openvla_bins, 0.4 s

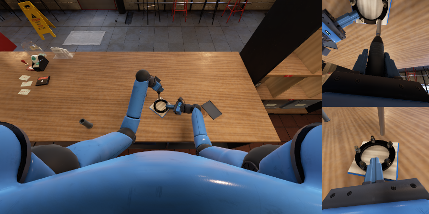R 53 -3 918, -83 -8 55, 36 -83 43, 0. L -8 -134 809, 38 11 92, -67 -65 35, 38. Base. Head 0 62. Camera 846, 0 -47 -88

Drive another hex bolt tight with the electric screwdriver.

128 128 128 128 128 128 0 106 143 126 127 131 134 69 128 128 128 128 128
